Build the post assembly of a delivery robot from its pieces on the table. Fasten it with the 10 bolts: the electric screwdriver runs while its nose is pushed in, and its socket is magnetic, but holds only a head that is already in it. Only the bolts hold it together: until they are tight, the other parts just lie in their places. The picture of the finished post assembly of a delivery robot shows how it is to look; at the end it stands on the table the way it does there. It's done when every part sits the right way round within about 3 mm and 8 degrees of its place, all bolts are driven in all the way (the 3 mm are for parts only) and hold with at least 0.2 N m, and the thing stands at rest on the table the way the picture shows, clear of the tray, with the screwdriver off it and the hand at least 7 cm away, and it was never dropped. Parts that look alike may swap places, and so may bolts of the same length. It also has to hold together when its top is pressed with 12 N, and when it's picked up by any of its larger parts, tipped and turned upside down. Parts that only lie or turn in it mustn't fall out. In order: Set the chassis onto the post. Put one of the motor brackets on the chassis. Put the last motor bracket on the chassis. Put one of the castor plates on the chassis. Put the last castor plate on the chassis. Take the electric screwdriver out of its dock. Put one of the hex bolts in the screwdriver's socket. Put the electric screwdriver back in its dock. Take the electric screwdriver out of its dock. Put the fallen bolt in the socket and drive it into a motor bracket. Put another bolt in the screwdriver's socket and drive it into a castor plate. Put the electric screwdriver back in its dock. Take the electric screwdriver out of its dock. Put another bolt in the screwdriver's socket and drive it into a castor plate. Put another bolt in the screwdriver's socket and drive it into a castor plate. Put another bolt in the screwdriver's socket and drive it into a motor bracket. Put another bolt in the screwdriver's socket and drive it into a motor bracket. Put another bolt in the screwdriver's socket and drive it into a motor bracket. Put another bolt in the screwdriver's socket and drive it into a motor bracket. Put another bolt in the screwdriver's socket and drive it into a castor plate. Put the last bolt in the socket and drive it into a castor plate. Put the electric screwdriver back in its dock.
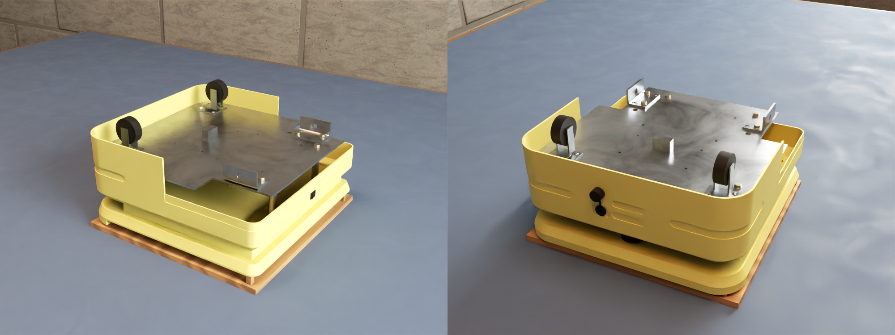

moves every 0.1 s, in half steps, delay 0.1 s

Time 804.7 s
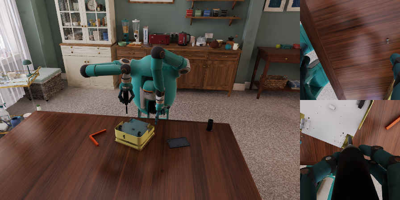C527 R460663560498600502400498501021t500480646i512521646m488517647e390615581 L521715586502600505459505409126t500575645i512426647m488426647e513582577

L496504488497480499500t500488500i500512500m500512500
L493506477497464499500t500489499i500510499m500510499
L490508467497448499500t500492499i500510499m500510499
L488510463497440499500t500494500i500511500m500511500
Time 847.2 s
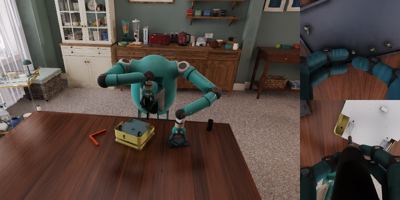C527 R497673556497600501400497501021t500480646i512521646m488517647e425624558 L549729520496599486598501483005t500512629i512490631m488490631e614649562

hold
L500500500
hold
hold
hold
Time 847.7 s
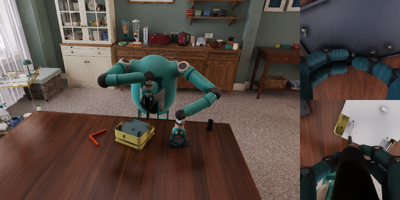C527 R497673556497600501400497501021t500480646i512521646m488517647e425624558 L550730520496599486598501483005t500512629i512490631m488490631e614649562

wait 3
L500502500
hold
hold
L500502500
hold
L500502500
Lt500495500i500505500m500505500
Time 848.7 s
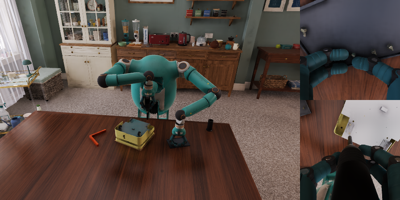C527 R497673556497600501400497501021t500480646i512521646m488517647e425624558 L549731520496599486598501483005t500512629i512490630m488490631e614649562

hold
Lt500495500m500505500
Lt500499499i500501500m500501500
Lt500498498i500502499m500501499
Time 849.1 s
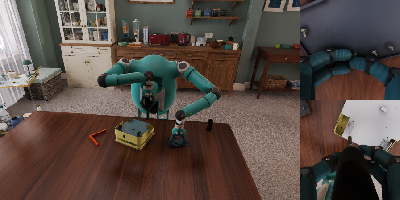C527 R497673556497600501400497501021t500480646i512521646m488517647e425625558 L549731520496599486598501483000t500507630i512494630m488494630e614649562

Lm500501499
L500502500
hold
Lt500499500
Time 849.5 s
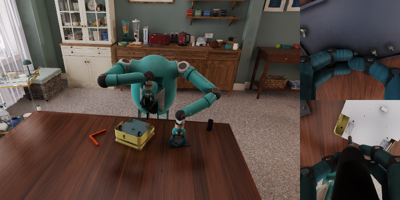C527 R497673556497600502400497501021t500480646i512521646m488517647e425625558 L550731520496599486598501483000t500506628i512496629m488495629e614650562

hold
hold
hold
hold
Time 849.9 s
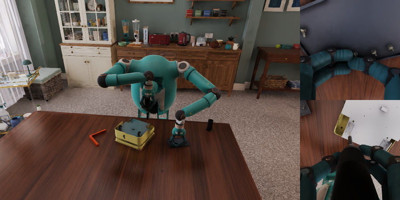C527 R497673556497600501400497501021t500480646i512521646m488517647e425624558 L549731520496599486598501483000t500506628i512496629m488495629e614650562

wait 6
Lt500499499m500501500
L500498500
L500496500
L500488500
L500482500
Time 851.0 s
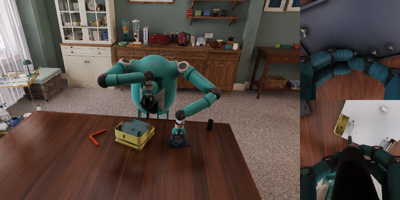C527 R497673556497600502400497501021t500480646i512521646m488517647e425625558 L549731520496599486598501483000t500506628i512496629m488495630e614649562

L502474499
L502470499
L500474500
L500484500
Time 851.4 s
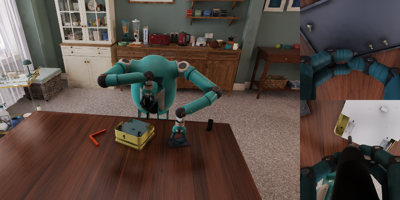C527 R497673556497600501400497501021t500480646i512521646m488517647e425624558 L550726520496599486598501483000t500506628i512496629m488495630e615647562

L500492500
hold
hold
hold
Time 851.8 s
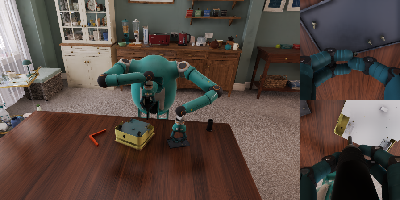C527 R497673556497600501400497501021t500480646i512521646m488517647e425624558 L550723520496599486598501483000t500506628i512496629m488495630e616645562

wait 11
L500498500
R502496499 L500486500
R503492501 L503472496497500499500
R505488502 L511460483490504494500
R510486502 L522458468480508488500
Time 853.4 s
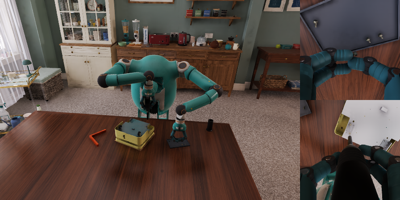C527 R497673556497600502400497501021t500480646i512521646m488517647e425624558 L550720520497599485598501483000t500506628i512496629m488495630e616644562

R513482500 L539476449466514482500
R515476503e513470498 L551500433456520475500
R520472503e514456497 L553506432452524473500
R524472503 L547498438451528471500
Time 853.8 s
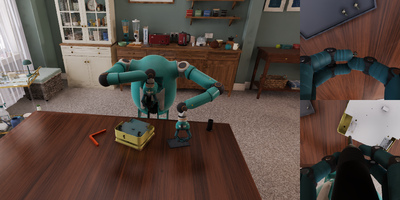C527 R500669556497600502400497501021t500480646i512521646m488517647e427621557 L558715508507592463595482474000t500506628i512496629m488495630e618641562

R530480507 L536492448451530471500
R533484508 L525484453451532471500
R535490507 L518478461453534470500
R538496508 L511476469458536470500
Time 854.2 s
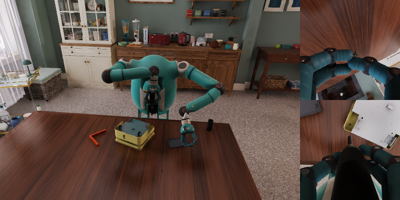C527 R506665557497600501400497501021t500480646i512521646m488517647e434616556 L566713495513570430581452466000t500506628i512496629m488495630e621642565

R538498508 L501474479459536472500
R535498507 L492474488459538472500
R535496507 L482472500459540469500
R536496509499500498500 L474472511462540470500e511502512
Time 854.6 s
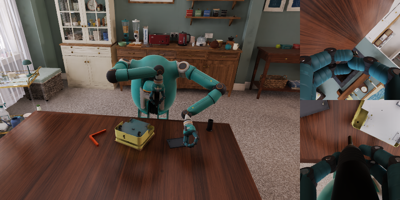C527 R514664559497600502400497501021t500480646i512521646m488517647e442615555 L567706490503543410557425466000t500506628i512496629m488495630e624644569

R536500509 L468476521463542472500
R536506509 L463478528463542472500t500498499m500502499
R535510507 L460484541465544471500i500501499
R532512506 L457486551465544471500t500497499i500502499
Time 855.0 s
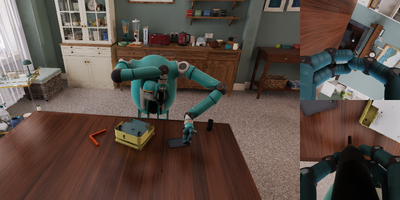C527 R522665561498600501400498501021t500480646i512521646m488517647e450615555 L559700494480518404529407477000t500505628i512496629m488495630e627645572

R528516506 L456492563465546471500m500503499
R522518507 L453498571468546472500t500497499e509498509
R513516504 L456502576468544473500t500499500i500501500m500501500
R505514502 L458508585469544475500m500501500
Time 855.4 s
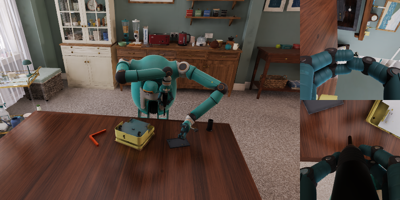C527 R529669562498600501400498501021t500480646i512521646m488517647e456616555 L549698507450502413502400496000t500504628i512497629m488496630e630646575

R503512501 L462512587473544478500
R503512501 L466514587474542480500m500502499e502496504
R501510502 L470518587474540480500i500501499m500503499
R500508500 L475518587477538481500t500498499i500502499
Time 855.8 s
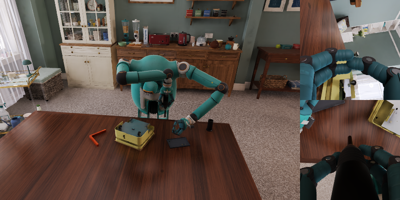C527 R530672562498600501400498501021t500480646i512521646m488517647e457618555 L540701527425497434487403519000t500504628i512497629m488496630e631646577

R499510498 L481522591477536482500
R499508498 L489520589478536484500t500497498m500503498e502496499
R500508500 L492522590479536486500t500499500i500501500m500502499
R501506502 L488520582480532488500
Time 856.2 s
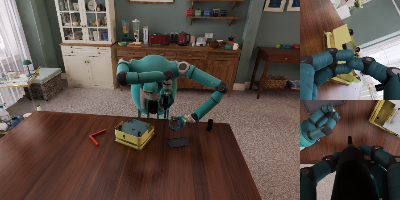C527 R530674562498600501400498501021t500480646i512521646m488517647e456620554 L535705547410499457482410541000t500504628i512498629m488496630e632645578

R501504502 L476512559486524489500
R500504500 L467504533492516493500
L470500511
R499500498 L479496499
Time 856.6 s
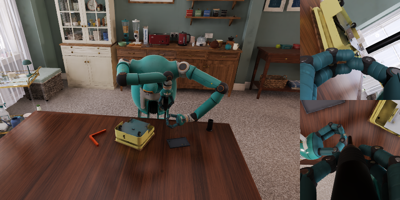C527 R530676562498600501400498501021t500480646i512521646m488517647e457621554 L531708561403502474484417553000t500504628i512498630m488496630e631646577

hold
L497498499
hold
hold
hold
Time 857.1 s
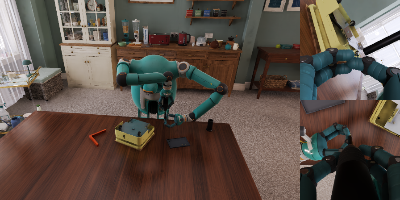C527 R530676562498600501400498501021t500480646i512521646m488517647e456621554 L528708561403502475484417554000t500504628i512498630m488496630e630647576

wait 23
L505498502
L513498503
L521502505e503490501
L526504507
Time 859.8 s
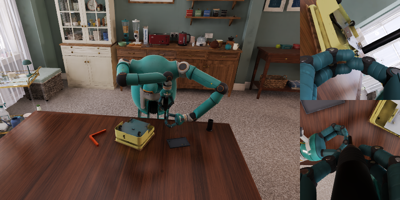C527 R530676562498600501400498501021t500480646i512521646m488517647e456621554 L530707561403502475484417554000t500504628i512498630m488496630e631646577

L530504507
L531504509
L526504507
L516504505
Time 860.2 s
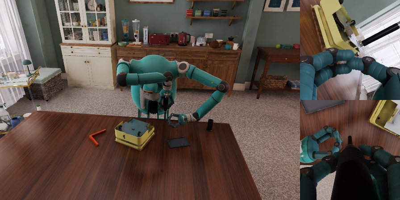C527 R530676562498600501400498501021t500480646i512521646m488517647e456621554 L537708563403502475484417554000t500504628i512498630m488496630e633643579

L508502503
hold
hold
hold
hold
L500500500
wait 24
R500494500
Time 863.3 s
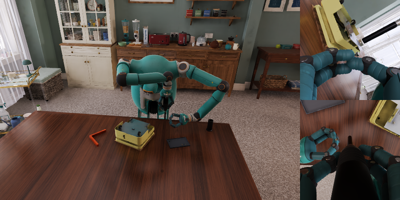C527 R530676562498600501400498501021t500480646i512521646m488517647e456621554 L538709564403502475484417554000t500504628i512498630m488496630e633643579

R501482502 L504500500
R499464503 L508498503
R492444502 L513498504
R478436500 L518496495501498502500
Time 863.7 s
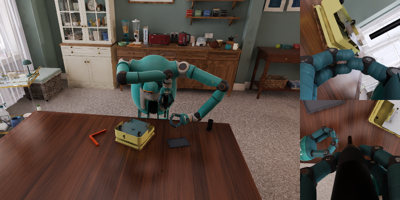C527 R529671562498600501400498501021t500480646i512521646m488517647e456618555 L539708564403502475484417554000t500504628i512498630m488496630e634643580

R445456497 L516494469506488504500
R418482493 L509490448512480505500
R405494490503500501500m500480492 L506488434514474506500
R408498491 L506486425515470508500
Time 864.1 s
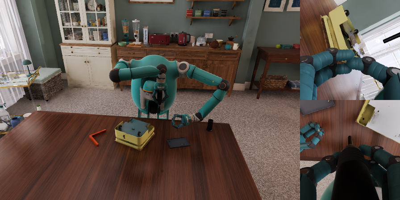C527 R516663561498600501400498501021t500480646i512521646m488517647e445614555 L542707556406501465481414547000t500504628i512498630m488496630e635642581

R410498492 L508486424517470507500e497498495
R412494491 L508486424518470509500
R412494491 L508486424516468510500
R419496492 L514490426519466511500
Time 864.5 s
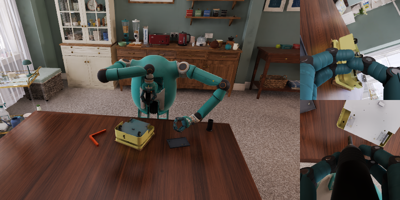C527 R496663559498600502400498501021t500480646i512521646m488517647e425616558 L544704538416501445478407530000t500504628i512498630m488496630e634641580

R440498493 L519492427520466512500e495500494
R463498494 L523494427520466512500
R485496497 L525496426521464514500
R497498499 L528500427523462515500
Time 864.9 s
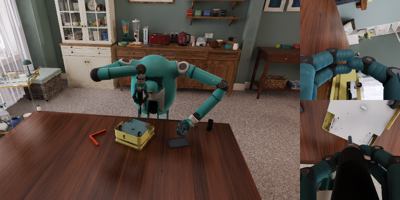C527 R484663558498600502400498501021t500480646i512521646m488517647e412616564 L549702521433504426482402511000t500504628i512498630m488496630e633641579

L531496430524460517500
L537496432527458518500e490492485
L540496437531454520500
L540496441532452522500
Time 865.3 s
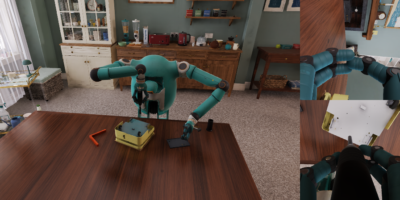C527 R484663558498600502400498501021t500480646i512521646m488517647e412616564 L557702505457513411496401488000t500504628i512498630m488496630e632642577

L540498450532452524500
L536498461533452526500
L533498472535452525500
L529498483536452526500e485474476
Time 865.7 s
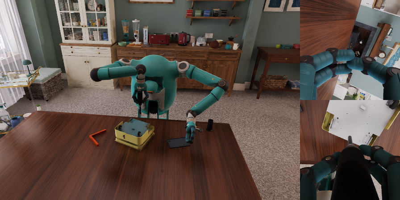C527 R484663558498600502400498501021t500480646i512521646m488517647e412616564 L567701494490534406526410465000t500504629i512498630m488496630e629638572

L522498495536454526500i500499500
Rm500480491 L513498504538456526500
L507496514541456526500
L498498523541456526500
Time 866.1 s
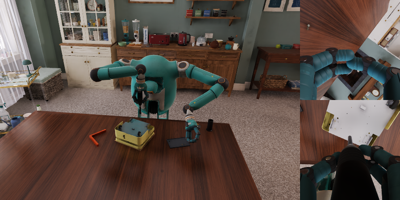C527 R484663558498600502400498501021t500480646i512521646m488517647e412616564 L571701494509556417553427457000t500504629i512497630m488496630e626634569

L486504534541458526500
L476510541541460526500i500501500
L468520548542460526500
L463530550542464526500
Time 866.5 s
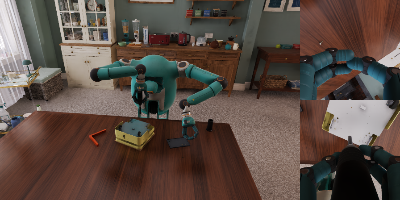C527 R484663558498600502400498501021t500480646i512521646m488517647e412616564 L566704504517583447582458461000t500504629i512498630m488496630e621631563

L459534552539468523500
L458536553538472521500
L458538551535476520500
L457538551533478517500
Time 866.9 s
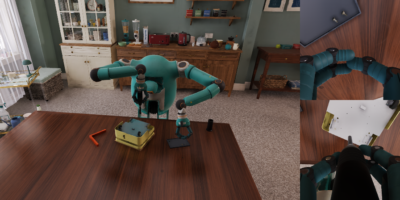C527 R484663558498600502400498501021t500480646i512521646m488517647e412616564 L558711515512595472593479470000t500504629i512498630m488496630e617634560

L455538552533480517500e478524489
L459534548528482515500
L471526535520486512500
L482516523514490509500
